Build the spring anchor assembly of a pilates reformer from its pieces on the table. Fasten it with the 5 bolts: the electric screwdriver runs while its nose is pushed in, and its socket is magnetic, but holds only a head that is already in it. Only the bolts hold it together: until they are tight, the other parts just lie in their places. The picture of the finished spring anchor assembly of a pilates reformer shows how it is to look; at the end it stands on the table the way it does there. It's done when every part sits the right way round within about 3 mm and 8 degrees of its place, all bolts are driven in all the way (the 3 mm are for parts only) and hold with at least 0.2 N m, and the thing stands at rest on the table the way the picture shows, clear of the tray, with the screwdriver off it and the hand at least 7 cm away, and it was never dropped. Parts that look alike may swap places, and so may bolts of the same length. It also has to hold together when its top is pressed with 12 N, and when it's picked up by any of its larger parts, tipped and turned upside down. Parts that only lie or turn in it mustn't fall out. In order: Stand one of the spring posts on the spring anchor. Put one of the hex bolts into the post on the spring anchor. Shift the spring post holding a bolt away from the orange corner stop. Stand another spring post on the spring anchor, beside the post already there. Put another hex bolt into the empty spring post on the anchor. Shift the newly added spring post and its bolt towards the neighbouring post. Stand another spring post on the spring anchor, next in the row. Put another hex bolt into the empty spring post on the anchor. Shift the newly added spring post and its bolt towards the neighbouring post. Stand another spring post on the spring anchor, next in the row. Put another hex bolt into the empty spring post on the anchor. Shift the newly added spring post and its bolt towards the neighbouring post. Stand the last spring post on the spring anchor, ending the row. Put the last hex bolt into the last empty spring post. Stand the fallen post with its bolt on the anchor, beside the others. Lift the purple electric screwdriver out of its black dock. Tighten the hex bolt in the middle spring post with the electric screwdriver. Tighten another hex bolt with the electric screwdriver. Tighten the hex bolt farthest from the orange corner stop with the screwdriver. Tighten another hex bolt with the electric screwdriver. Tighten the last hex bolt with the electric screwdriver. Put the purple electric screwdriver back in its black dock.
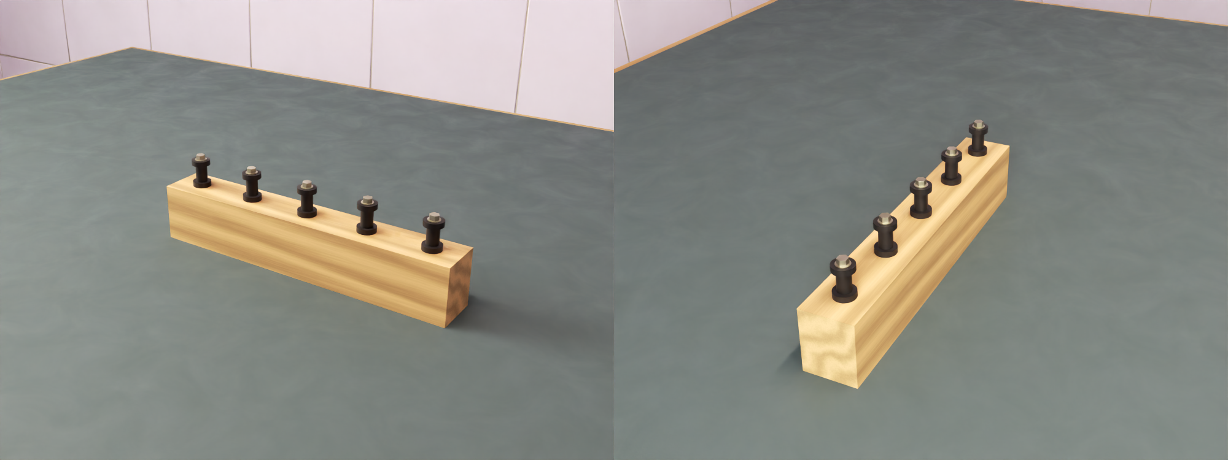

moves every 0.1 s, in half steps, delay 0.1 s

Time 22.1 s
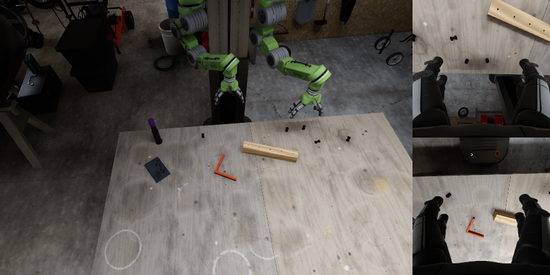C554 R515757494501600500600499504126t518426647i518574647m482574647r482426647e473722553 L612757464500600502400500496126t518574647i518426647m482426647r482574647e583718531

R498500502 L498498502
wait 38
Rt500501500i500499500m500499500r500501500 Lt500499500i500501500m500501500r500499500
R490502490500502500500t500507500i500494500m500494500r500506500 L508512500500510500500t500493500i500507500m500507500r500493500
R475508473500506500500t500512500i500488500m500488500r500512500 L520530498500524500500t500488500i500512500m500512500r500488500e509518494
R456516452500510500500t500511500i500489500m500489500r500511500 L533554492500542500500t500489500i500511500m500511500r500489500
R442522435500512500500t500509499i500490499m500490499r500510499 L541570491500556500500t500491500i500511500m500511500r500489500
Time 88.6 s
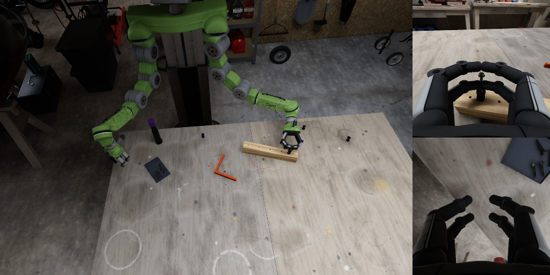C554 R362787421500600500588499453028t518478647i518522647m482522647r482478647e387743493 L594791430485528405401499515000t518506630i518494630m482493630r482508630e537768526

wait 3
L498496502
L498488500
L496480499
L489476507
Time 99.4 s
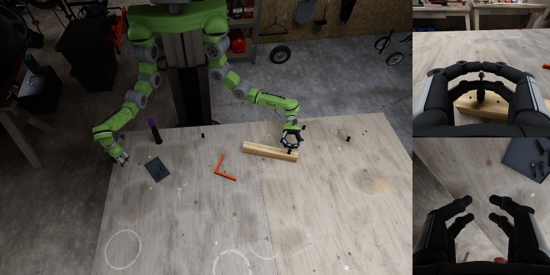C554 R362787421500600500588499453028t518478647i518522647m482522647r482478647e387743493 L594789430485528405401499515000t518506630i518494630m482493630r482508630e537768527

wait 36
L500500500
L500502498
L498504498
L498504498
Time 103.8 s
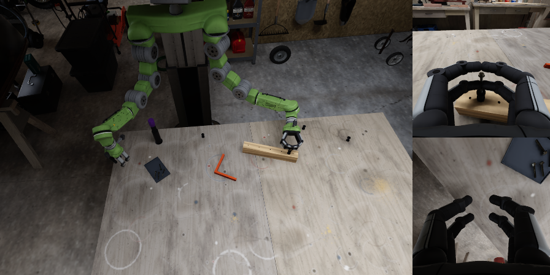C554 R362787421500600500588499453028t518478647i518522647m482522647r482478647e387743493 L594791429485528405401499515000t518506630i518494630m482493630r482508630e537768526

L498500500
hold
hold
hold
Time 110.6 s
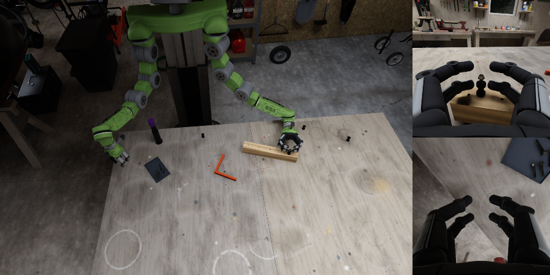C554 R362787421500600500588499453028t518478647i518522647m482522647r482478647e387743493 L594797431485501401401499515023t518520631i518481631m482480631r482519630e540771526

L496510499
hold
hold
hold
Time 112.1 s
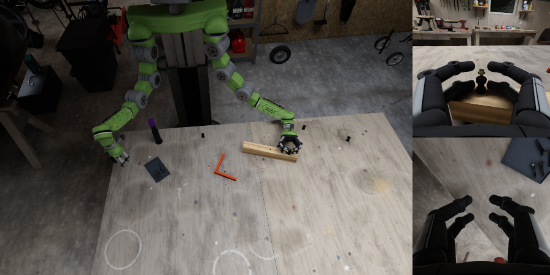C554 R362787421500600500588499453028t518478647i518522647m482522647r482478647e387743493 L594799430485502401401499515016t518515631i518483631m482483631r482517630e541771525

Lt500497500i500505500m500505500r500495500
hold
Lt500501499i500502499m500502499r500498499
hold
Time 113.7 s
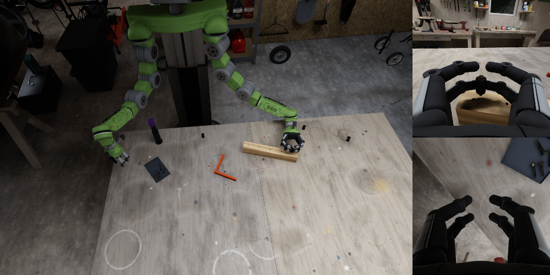C554 R362787421500600500588499453028t518478647i518522647m482522647r482478647e387743493 L597794430485502401401499515009t518514630i518489630m482487630r482512630e542770525

L515496501
hold
hold
hold
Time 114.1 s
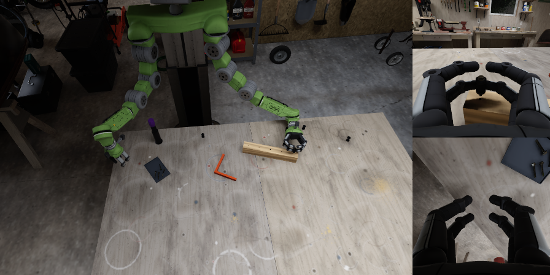C554 R362787421500600500588499453028t518478647i518522647m482522647r482478647e387743493 L600794430485502401401499515009t518514630i518489630m482487630r482512630e546768524

hold
L500498502
hold
hold
hold
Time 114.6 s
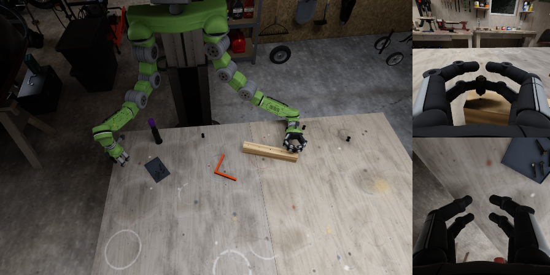C554 R362787421500600500588499453028t518478647i518522647m482522647r482478647e387743493 L600794430485502401401499515009t518514630i518489630m482487630r482512630e546768524

hold
L498504502
L500510502
L500514502
L500514502
L498512502
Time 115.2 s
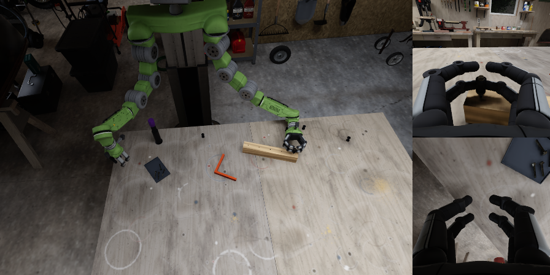C554 R362787421500600500588499453028t518478647i518522647m482522647r482478647e387743493 L600796430485502401401499515009t518514630i518489630m482487630r482512630e547767524

L498512502
L498508502
L498506502
Li500499500r500500499
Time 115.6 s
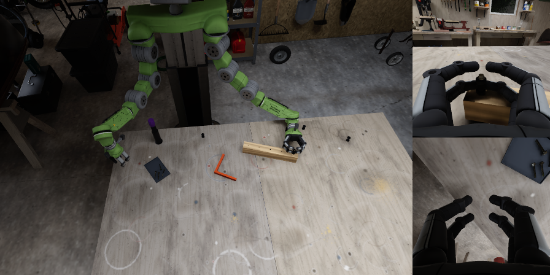C554 R362787421500600500588499453028t518478647i518522647m482522647r482478647e387743493 L600798430485501401401499515009t518514630i518489630m482487630r482512630e548767523

Lt500501501i500497501m500498500r500502500
Lt500502501i500495501m500497500r500503501
Lr500503501
Lm500498500
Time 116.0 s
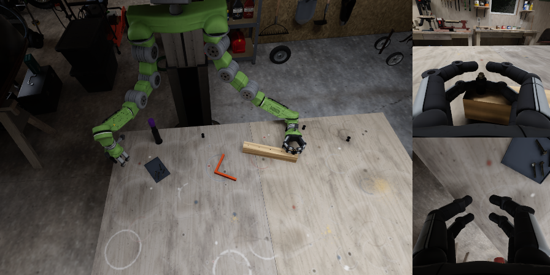C554 R362787421500600500588499453028t518478647i518522647m482522647r482478647e387743493 L600799430485502401401499515012t518515630i518487630m482486630r482514630e548767523

hold
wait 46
L499496506
L501490524
L504478536t500503500i500497500m500497500r500503500
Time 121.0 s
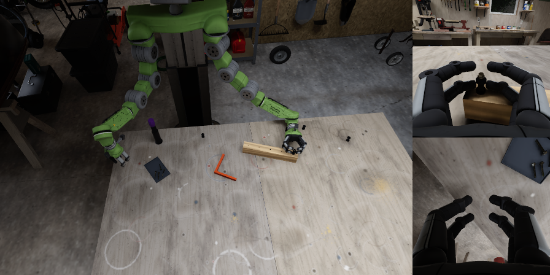C554 R362787421500600500588499453028t518478647i518522647m482522647r482478647e387743493 L600799430485502401401499515016t518516631i518484631m482484630r482516631e548767523

L501450522t500506500i500494500m500494500r500506500
L494430501503504497500
L482446484521516491500
L478476484538526487500
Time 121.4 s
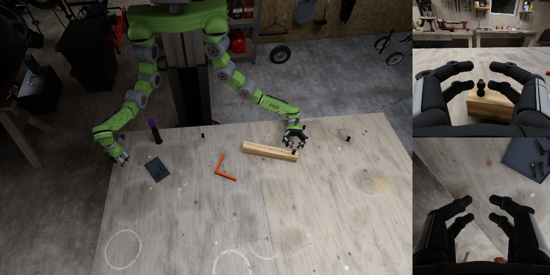C554 R362787422500600500588499453028t518478647i518522647m482522647r482478647e387743493 L600791434485503401401499515025t518521630i518479631m482480630r482520631e544769527

L490498509552528484500
L503512538562526482500
L520520563565522481500
L534522576568516483500
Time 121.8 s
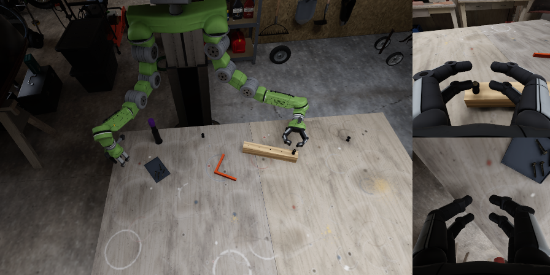C554 R362788421500600500588499453028t518478647i518522647m482522647r482478647e387743493 L598790436470537412405501533027t518522630i518478631m482478630r482522631e549762524

L546524586568506483500
L551524589563500481500
L551524591560496482500
L551522591556494483500
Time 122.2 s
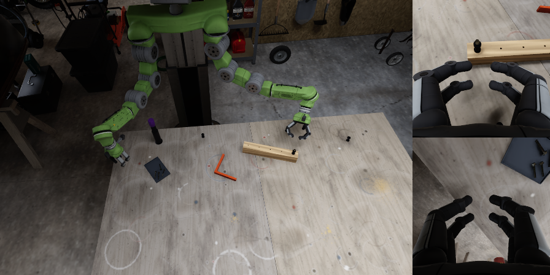C554 R362787421500600500588499453028t518478647i518522647m482522647r482478647e387743493 L607797453472575440407496537027t518522630i518478631m482478630r482522631e555753523

L553520590552490484500
L555516588549486483500
L554516586547484483500
L554516582545484484500
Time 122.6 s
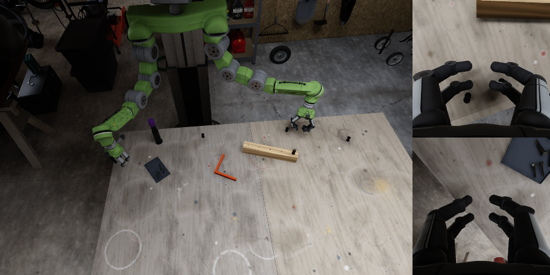C554 R362787421500600500588499453028t518478647i518522647m482522647r482478647e387743493 L618802472485594469404494529027t518522630i518478631m482478630r482522631e559748522

L549518579542484484500
L541522571535484484500
L526528550524488488500
L512530526513494493500
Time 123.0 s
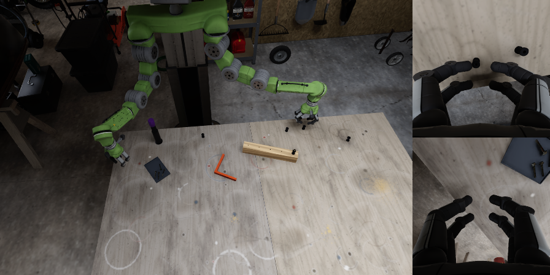C554 R362787421500600500588499453028t518478647i518522647m482522647r482478647e387743493 L629806488497600496401498516027t518522630i518478631m482478630r482522631e561747521

L503520512
hold
hold
L498498500
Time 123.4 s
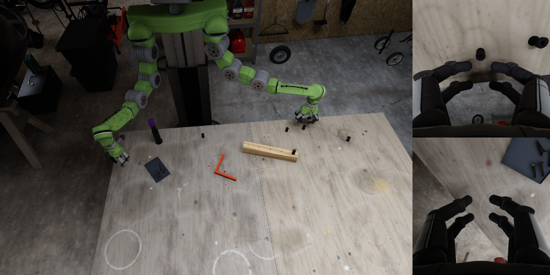C554 R362787421500600500588499453028t518478647i518522647m482522647r482478647e387743493 L631810492500600502401500514027t518522630i518478631m482478630r482522631e561748521

hold
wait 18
L498500500t500499500i500501500m500501500r500499500
L499514496
L500528492
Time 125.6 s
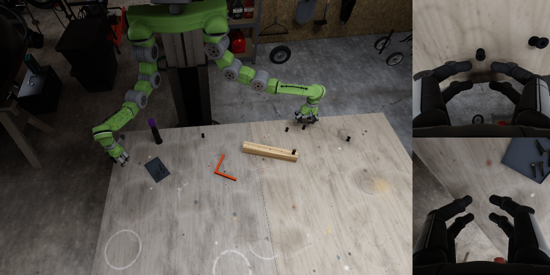C554 R362787421500600500588499453028t518478647i518522647m482522647r482478647e387743493 L631810492500600502401500514027t518521630i518478631m482478630r482522631e561748521

L501538496
L500538498
L498532502
L498520500
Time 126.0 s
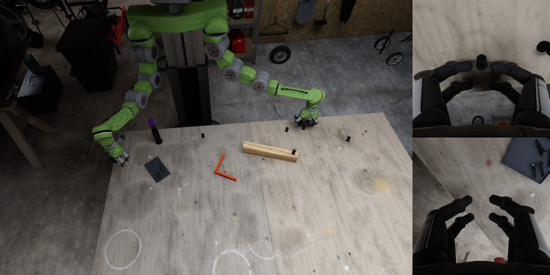C554 R362787421500600500588499453028t518478647i518522647m482522647r482478647e387743493 L631818490500600502401499514026t518521630i518479631m482479630r482521631e562749520

L498508502
hold
hold
hold
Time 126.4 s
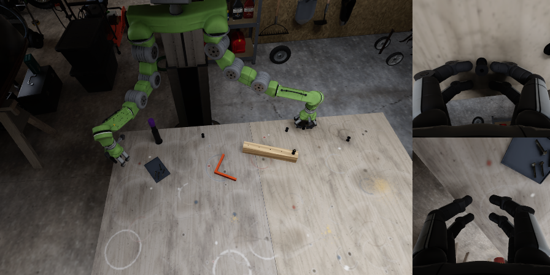C554 R362787421500600500588499453028t518478647i518522647m482522647r482478647e387743493 L631821490500600502401500514026t518521630i518479631m482479630r482521631e562750520

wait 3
Li500501500m500501500r500499500
Lt500496500i500505500m500505500r500495500
hold
Lt500496500i500505500m500505500r500495500
Lt500497500i500505500m500505500r500495500
Lt500497500i500505500m500505500r500495500
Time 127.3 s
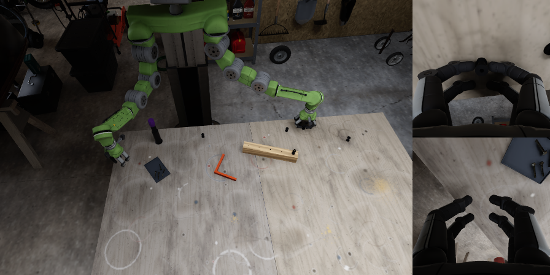C554 R362787421500600500588499453028t518478647i518522647m482522647r482478647e387743493 L631821490500600502401500514017t518517631i518484631m482484630r482516631e562750520

Lt500497500i500505500m500505500r500495500
Lt500497500i500505500m500505500r500495500
Lt500496500i500505500m500505500r500495500
Lt500501500i500500499m500505500r500495500
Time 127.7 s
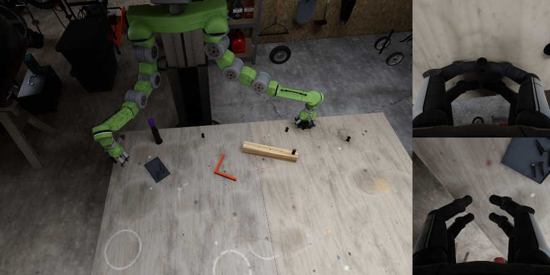C554 R362787421500600500588499453028t518478647i518522647m482522647r482478647e387743493 L631821490500600502401500514009t518514631i518489631m482490630r482511631e562750520

Lm500505500r500495500
Lt500498499i500504498m500501499r500499499
Lt500497499
Li500505499m500501498r500499498
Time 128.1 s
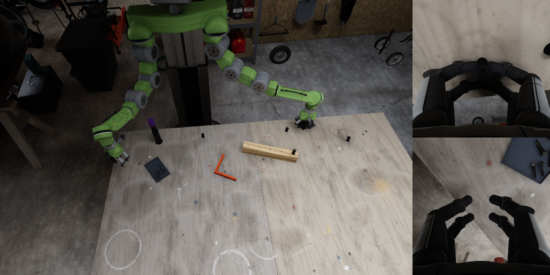C554 R362787421500600500588499453028t518478647i518522647m482522647r482478647e387743493 L631821490500600502401500514009t518514631i518489631m482493631r482507631e562750520

Lt500497499m500501499
hold
hold
hold
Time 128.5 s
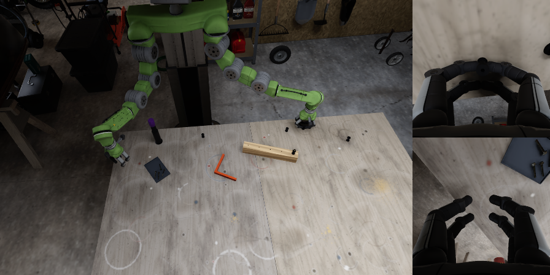C554 R362787421500600500588499453028t518478647i518522647m482522647r482478647e387743493 L631821490500600502401500514007t518513631i518490631m482493630r482507630e562750520

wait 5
L498490502
L497480503
L497466503
L497456503
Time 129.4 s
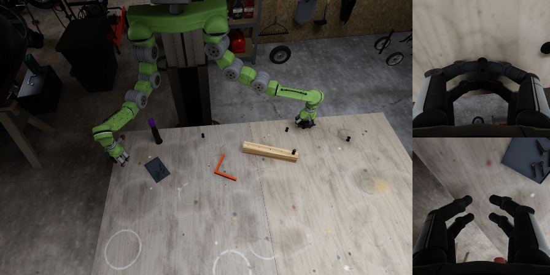C554 R362787421500600500588499453028t518478647i518522647m482522647r482478647e387743493 L631818490500600502401500514007t518513631i518490631m482493630r482507630e562750520

L493444495
L482438486
L464444469t500498499
L446454453e471502480
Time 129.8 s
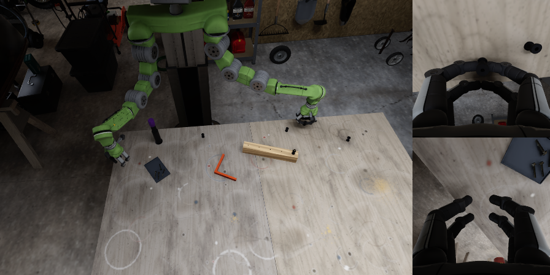C554 R362787421500600500588499453028t518478647i518522647m482522647r482478647e387743493 L629807488501600502401500514007t518513631i518490631m482493630r482507630e560748520

L434462443
L429466440
L427468441
L429468440
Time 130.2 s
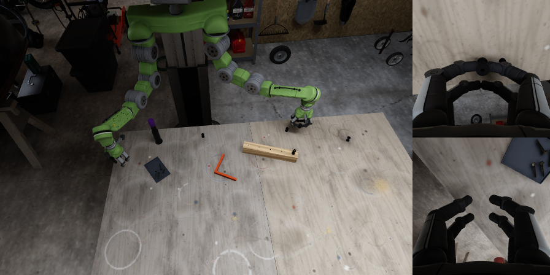C554 R362787421500600500588500453028t518478647i518522647m482522647r482478647e387743493 L616800477501600502401501514007t518513631i518490631m482493630r482507630e553749517

L429470440
L431472440
L429478438
L429482438i500505498
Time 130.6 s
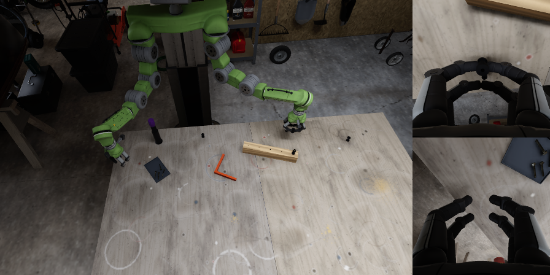C554 R362787421500600500588499453028t518478647i518522647m482522647r482478647e387743493 L602794464501600502401501514007t518513631i518490631m482493630r482507630e545747512

L427488439e471496474
L427494441
L430508444
L437524449
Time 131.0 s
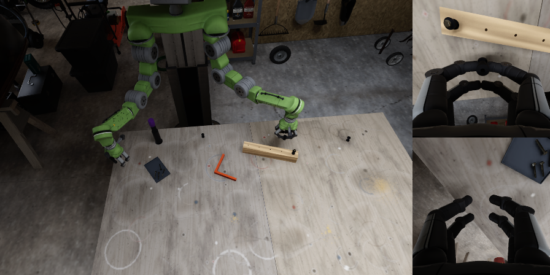C554 R362788421500600500588499453028t518478647i518522647m482522647r482478647e387743493 L588792451501600502401501514007t518513631i518490631m482493630r482507630e538746508

L458538467
L482540486
L496528499
hold
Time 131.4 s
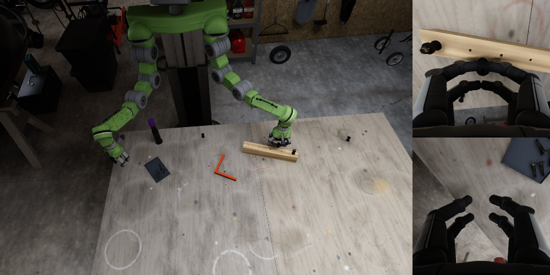C554 R362788421500600500588499453028t518478647i518522647m482522647r482478647e387743493 L580800445500600502401500514007t518513631i518490631m482493630r482507630e535748505

hold
hold
hold
L500498500i500504497
hold
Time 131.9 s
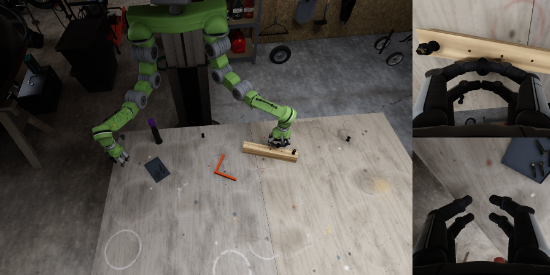C554 R362788421500600500588499453028t518478647i518522647m482522647r482478647e387743493 L580800445500600502401500514007t518513631i518490631m482493630r482507630e534749505

hold
hold
hold
hold
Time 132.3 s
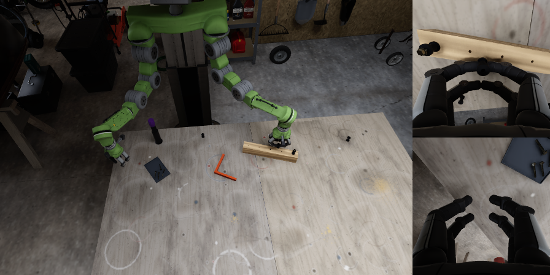C554 R362787421500600500588499453028t518478647i518522647m482522647r482478647e387743493 L580800445500600502401500514007t518513631i518490631m482493630r482507630e534749505

hold
hold
Li500504498
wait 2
L498504498500500502500
L498516492501500504500
L500524490501500504500
L501524494
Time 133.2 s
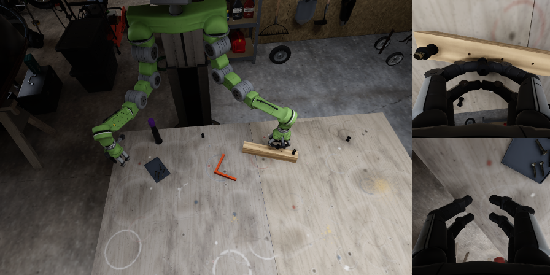C554 R362787421500600500588499453028t518478647i518522647m482522647r482478647e387743493 L580803444499600503401498514007t518513631i518490631m482493630r482507630e535749504

L500520498
L498512502
L498506502t500499500i500502500r500499500
Lt500501500i500500501m500499500r500501500
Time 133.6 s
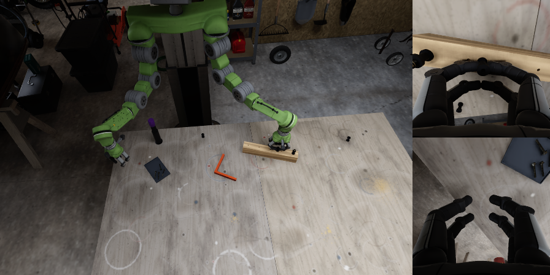C554 R362787421500600500588499453028t518478647i518522647m482522647r482478647e387743494 L580807443498600503401498514007t518513631i518490631m482493630r482507630e536750503

Li500499500
Lt500502500i500498499m500498500r500502500
Lt500502500i500497499m500497500r500503500
Lt500504500i500496500m500496500r500504500
Lt500508499i500491500m500489500r500511500
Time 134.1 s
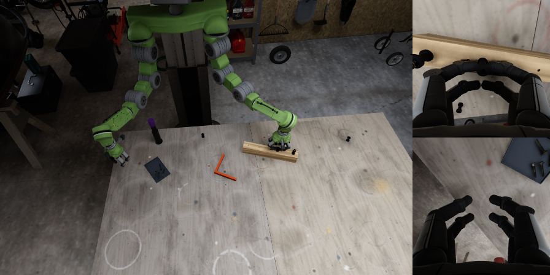C554 R362788421500600500588499453028t518478647i518522647m482522647r482478647e387743493 L580807443498600503401498514011t518516632i518488631m482491630r482509630e536750503

Lt500507500i500491500m500488501r500512501
Lt500503499r500509500
hold
Lm500498500r500502500
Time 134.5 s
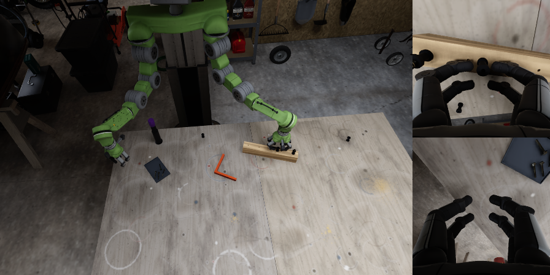C554 R362787421500600500588499453028t518478647i518522647m482522647r482478647e387743494 L580807443498600503401498514028t518523631i518479631m482480631r482520631e536750503

hold
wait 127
L498488502
L498466502
L500442502e505478493
